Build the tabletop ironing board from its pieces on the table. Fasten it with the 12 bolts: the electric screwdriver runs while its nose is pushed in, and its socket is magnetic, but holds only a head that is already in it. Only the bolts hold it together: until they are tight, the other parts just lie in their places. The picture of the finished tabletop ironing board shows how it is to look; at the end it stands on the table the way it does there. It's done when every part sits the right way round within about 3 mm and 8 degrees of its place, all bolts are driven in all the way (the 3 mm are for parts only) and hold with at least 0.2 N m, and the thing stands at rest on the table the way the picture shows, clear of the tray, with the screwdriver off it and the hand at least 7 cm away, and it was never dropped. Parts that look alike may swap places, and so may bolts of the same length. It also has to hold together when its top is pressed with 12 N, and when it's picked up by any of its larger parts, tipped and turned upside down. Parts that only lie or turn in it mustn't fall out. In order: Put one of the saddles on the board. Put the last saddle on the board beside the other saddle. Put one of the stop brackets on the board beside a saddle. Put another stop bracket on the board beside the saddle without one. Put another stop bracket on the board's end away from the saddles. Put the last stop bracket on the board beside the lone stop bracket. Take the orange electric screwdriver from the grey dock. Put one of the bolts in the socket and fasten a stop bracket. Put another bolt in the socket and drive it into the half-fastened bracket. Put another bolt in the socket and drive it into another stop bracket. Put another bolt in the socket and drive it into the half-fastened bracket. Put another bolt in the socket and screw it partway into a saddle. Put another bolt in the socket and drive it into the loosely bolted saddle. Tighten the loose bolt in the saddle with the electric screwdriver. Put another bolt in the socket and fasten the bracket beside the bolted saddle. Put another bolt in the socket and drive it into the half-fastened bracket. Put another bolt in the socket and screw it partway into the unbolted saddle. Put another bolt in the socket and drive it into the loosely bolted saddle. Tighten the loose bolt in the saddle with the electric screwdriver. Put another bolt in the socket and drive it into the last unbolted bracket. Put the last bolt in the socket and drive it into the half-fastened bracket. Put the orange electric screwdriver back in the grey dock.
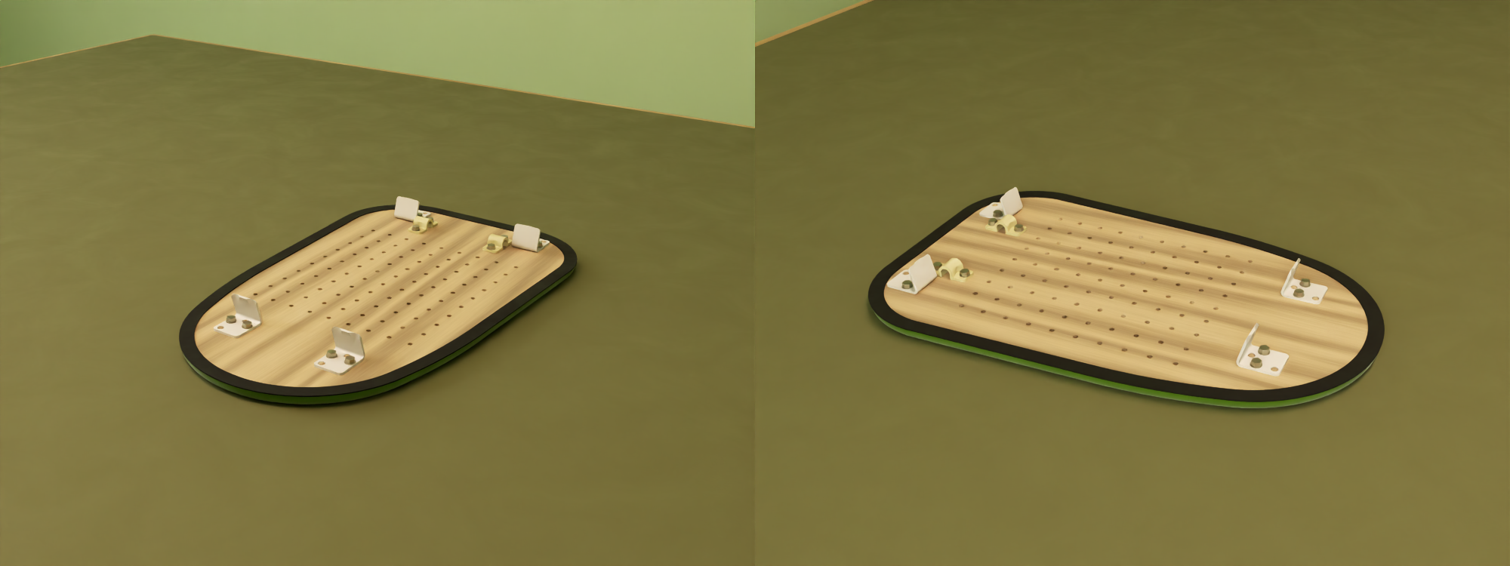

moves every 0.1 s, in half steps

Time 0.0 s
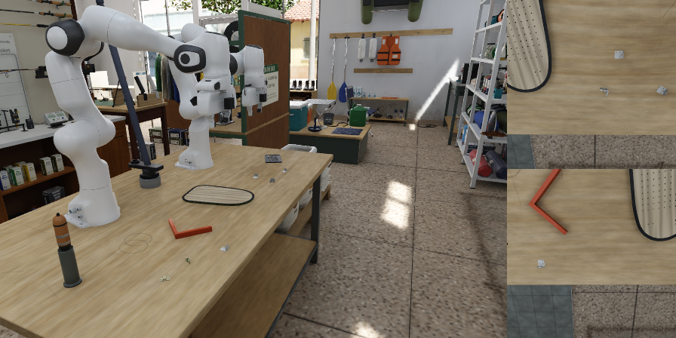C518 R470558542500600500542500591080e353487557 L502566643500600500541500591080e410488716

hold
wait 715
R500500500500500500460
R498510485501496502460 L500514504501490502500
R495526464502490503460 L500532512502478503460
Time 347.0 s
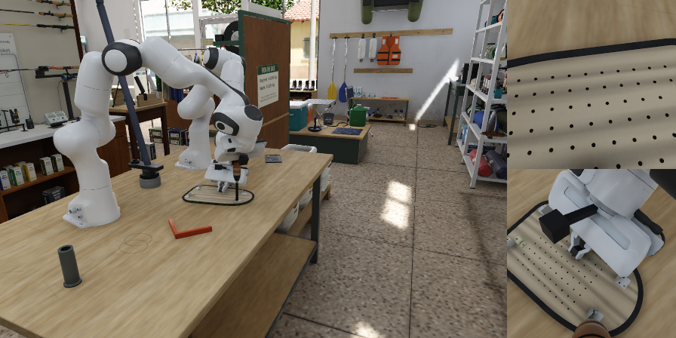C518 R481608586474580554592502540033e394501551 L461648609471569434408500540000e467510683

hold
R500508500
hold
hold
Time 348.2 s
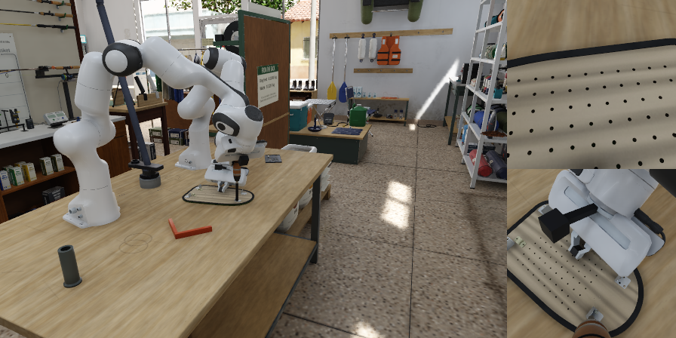C518 R481608586474580554592502540033e394502551 L461648609471569434408500540000e467510683

hold
R500508500
hold
hold
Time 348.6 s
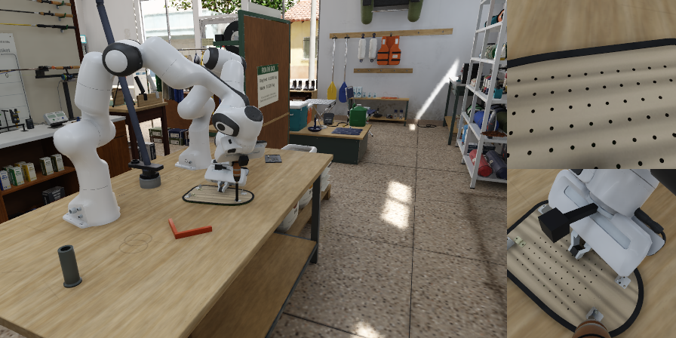C518 R481608586474580554592502540033e394502551 L461648609471569434408500540000e467510683

hold
hold
hold
hold
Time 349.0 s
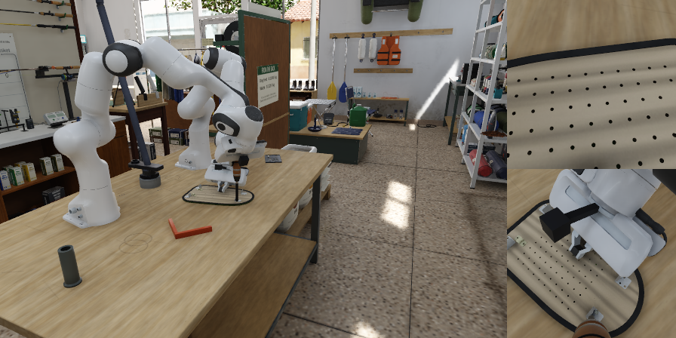C518 R481608586474580554591502541033e394502551 L461648609471569434408500540000e467510683

hold
hold
hold
hold
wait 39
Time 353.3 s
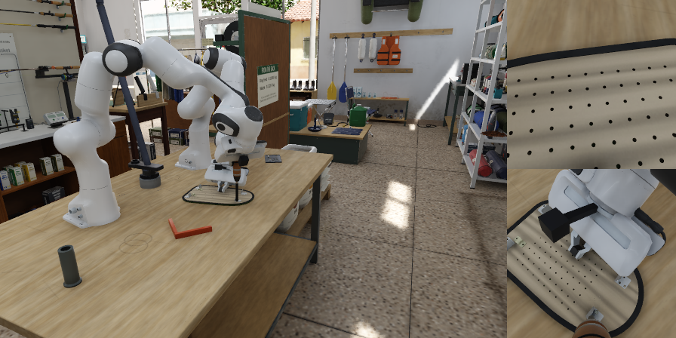C518 R481608586474580554592502540033e394502551 L461648609471569434408500540000e467510683

hold
hold
hold
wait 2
R500504500
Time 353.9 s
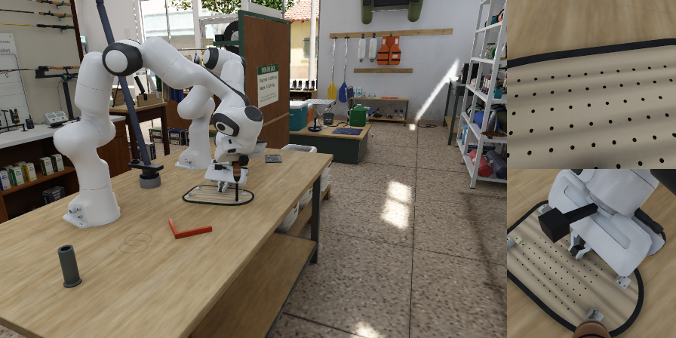C518 R481608586474580554592502540033e394502551 L461648609471569434408500540000e467510683

R500496500
R500486500
R500478500
R502464499
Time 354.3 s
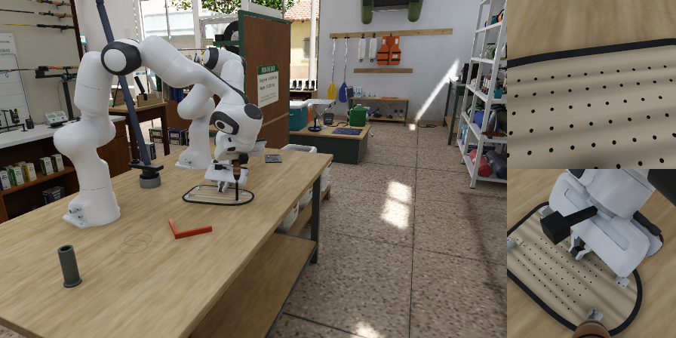C518 R481606586475580554592502540033e393501551 L461648609471569434408500540000e467510683

R504454495
R506454490 L500504500
R507462484 L501492502
R506476487 L504474511
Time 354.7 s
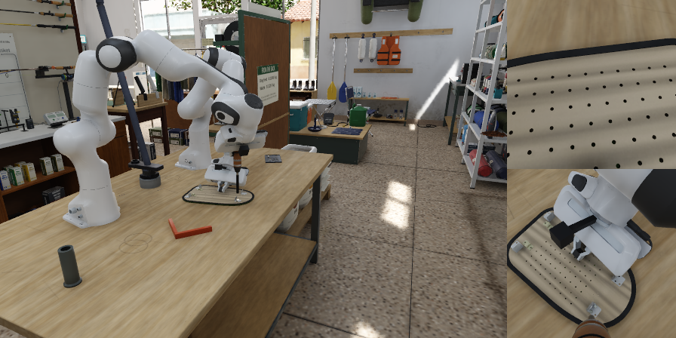C518 R482597584475581554592502540033e389499551 L461647609471570434408499540000e466510683

R505488493 L512452525
L523446547502504499514
L532452567505510497511
L539464584511514496500
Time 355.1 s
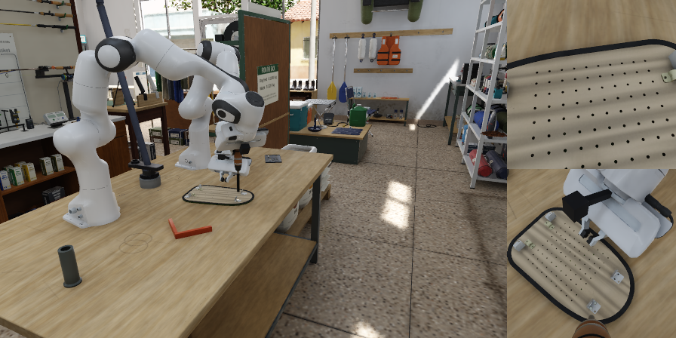C518 R483596583475580554592502540033e389499551 L464638617471571435409500541010e457500692

L544478592513518495500
L548486595514520492500
L549490596514520492500
L549490596513520490500
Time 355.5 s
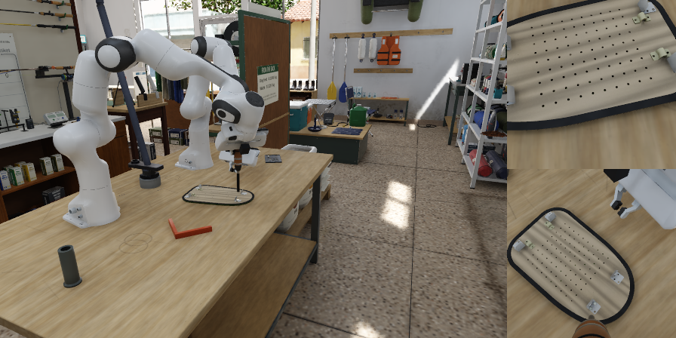C518 R483596583475580554592502540033e389499551 L475633639466578448416500555011e449493700

L549492596513520490500
L548492595513520490500
L549492596513520490500
L549494596513520490500
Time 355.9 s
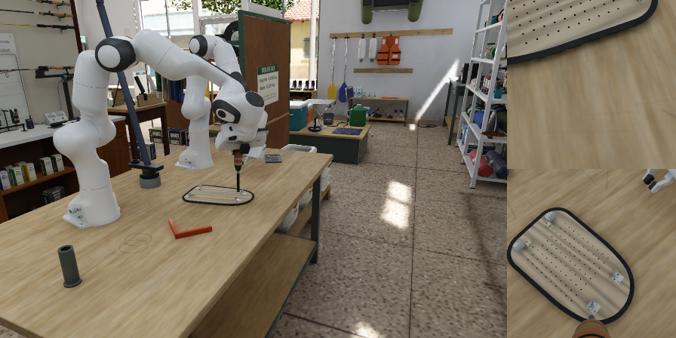C518 R483596583475580554592502540033e389499551 L486631659465585461425500567011e445491707

L549496597512520489500
L549498596511520487500
L551500596511520487500
L552500597511520487500
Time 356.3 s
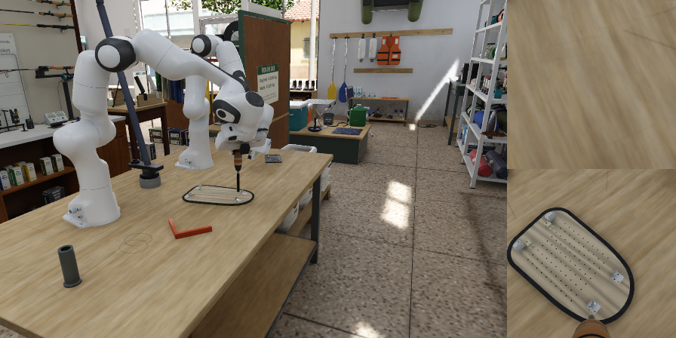C518 R483596583475580554592502540033e389499551 L494631678467590471435500576011e445490711

L552500597511520487500
L551502596511520487500
L551504595510520485500
L551504595510520485500
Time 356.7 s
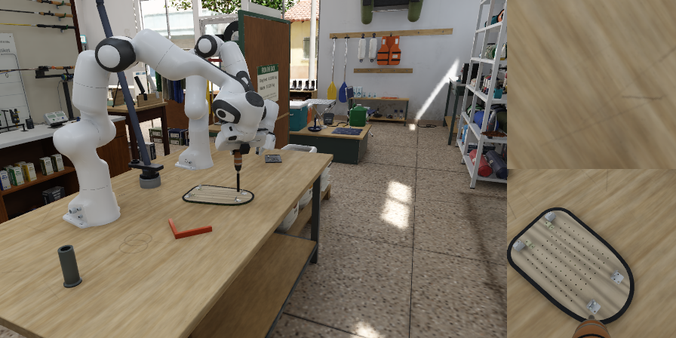C518 R483596583475580554592502540033e389499551 L506631701473595484449500586011e447491716

L552506594509520483500
L552506594509520483500
L551508595507520484500
L551510596507520484500
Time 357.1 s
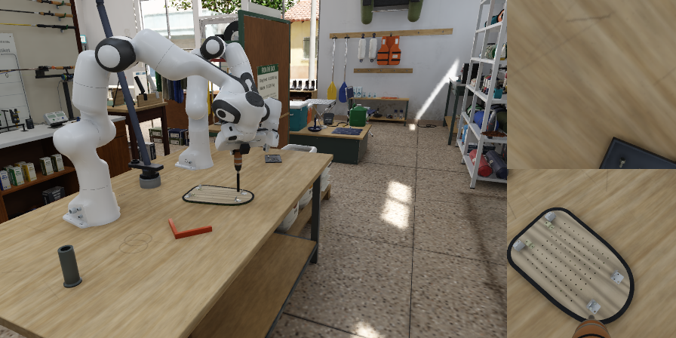C518 R483596583475580554592502540033e389499551 L517632721482598492463500593011e452492721

L551512595507520484500
L552514594506520483500
L551516593504520484500e536520535
L548518588503518485500
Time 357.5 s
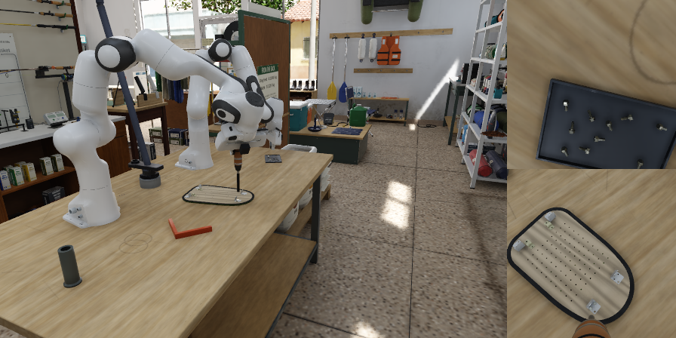C518 R483596583475580554592502540033e389499551 L527635741492600498477500597011e459496727

L543522579503516485500
L533530562503512489500
L520540539502506492500
L511542519
